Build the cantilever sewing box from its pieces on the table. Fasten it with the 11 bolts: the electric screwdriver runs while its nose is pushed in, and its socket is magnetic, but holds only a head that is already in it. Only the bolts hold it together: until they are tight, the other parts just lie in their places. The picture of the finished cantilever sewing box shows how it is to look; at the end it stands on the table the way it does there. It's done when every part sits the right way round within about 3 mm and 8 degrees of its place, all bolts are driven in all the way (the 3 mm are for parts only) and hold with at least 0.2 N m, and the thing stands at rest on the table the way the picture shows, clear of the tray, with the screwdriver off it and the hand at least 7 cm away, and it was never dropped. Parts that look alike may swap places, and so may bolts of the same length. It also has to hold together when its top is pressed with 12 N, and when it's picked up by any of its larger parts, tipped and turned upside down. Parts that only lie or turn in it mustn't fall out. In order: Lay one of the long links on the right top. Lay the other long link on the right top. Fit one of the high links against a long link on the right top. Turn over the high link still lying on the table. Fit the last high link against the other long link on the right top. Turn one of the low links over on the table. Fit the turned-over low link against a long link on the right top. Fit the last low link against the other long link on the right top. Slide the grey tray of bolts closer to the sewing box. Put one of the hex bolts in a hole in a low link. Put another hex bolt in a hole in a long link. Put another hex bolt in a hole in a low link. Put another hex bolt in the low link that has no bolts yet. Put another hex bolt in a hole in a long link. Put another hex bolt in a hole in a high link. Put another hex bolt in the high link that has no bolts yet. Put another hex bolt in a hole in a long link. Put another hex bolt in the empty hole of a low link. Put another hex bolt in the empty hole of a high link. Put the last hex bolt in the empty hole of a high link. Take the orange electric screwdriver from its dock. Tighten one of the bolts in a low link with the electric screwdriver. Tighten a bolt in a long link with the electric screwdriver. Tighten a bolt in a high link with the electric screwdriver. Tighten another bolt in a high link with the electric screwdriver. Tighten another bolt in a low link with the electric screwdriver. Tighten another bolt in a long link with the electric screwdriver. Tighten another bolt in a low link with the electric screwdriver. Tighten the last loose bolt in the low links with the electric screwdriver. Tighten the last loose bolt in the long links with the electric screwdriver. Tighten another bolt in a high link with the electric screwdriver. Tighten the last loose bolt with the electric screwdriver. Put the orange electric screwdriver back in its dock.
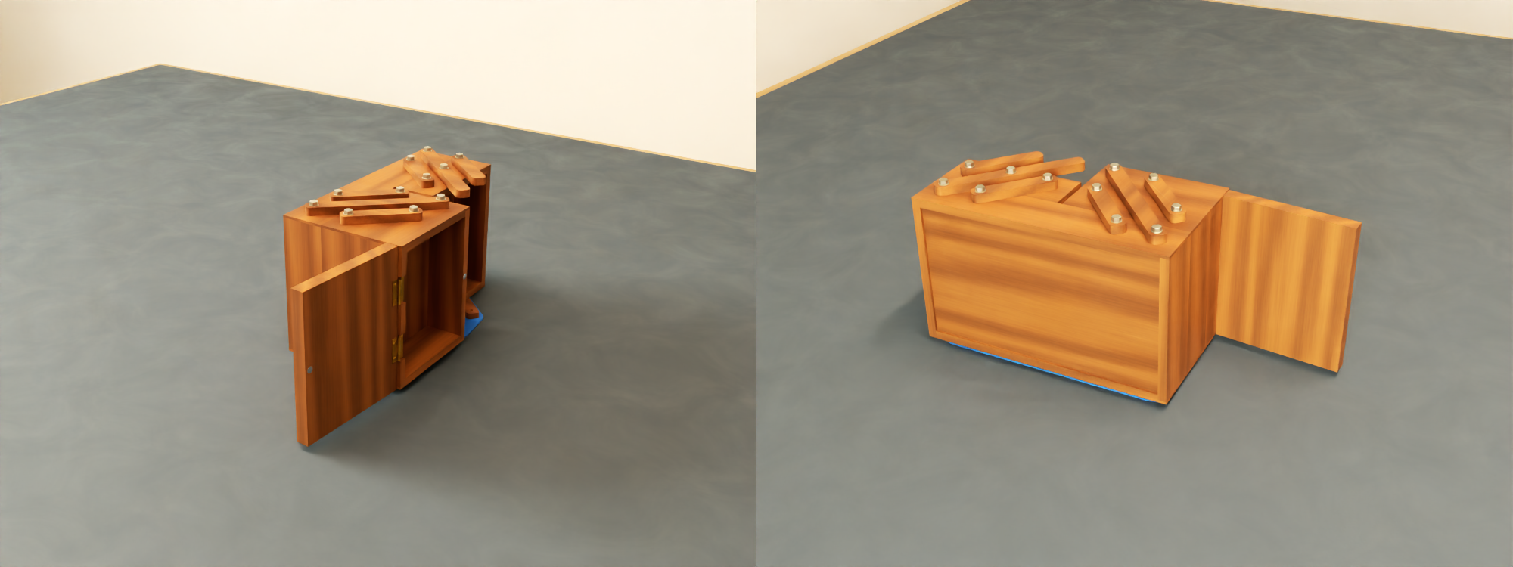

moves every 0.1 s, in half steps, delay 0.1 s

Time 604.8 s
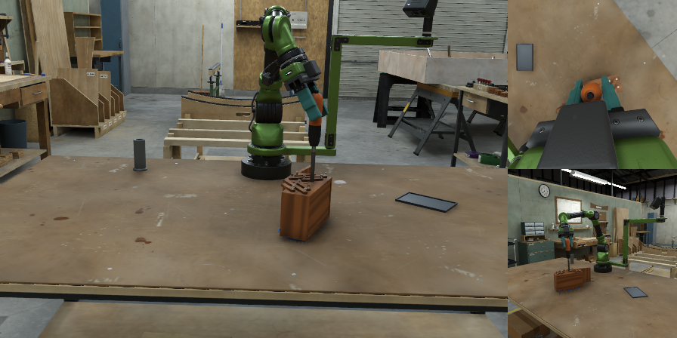C514 R543542547546585476452501412035e520488639

R499502502
R499502502
R500502500
R500502500
R500502500
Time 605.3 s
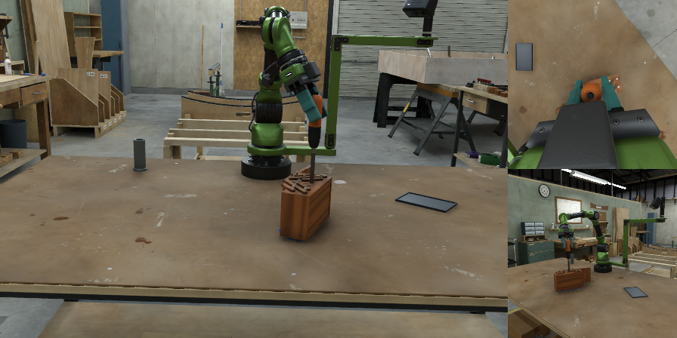C514 R543543547546585475452501412035e520488639

R500502500
hold
R499502502
R499502502
R500498500
